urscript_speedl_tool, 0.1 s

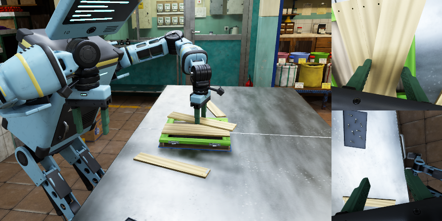R -211 297 690, 0 100 0, -99 0 17, 66. L 143 444 1125, 1 100 7, -51 7 -86, 56. Base. Camera 563, -1 34 94, 100 3 0

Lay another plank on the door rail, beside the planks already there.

speedl(in_tool([0.000, 0.000, 0.000, 0.00, 0.00, 0.00]), a=5) # right
rq_move(103) # right
speedl(in_tool([-0.029, 0.102, 0.073, 0.01, -0.02, -0.88]), a=5) # left
rq_move(147) # left
set_base([0.000, 0.000, 0.00])
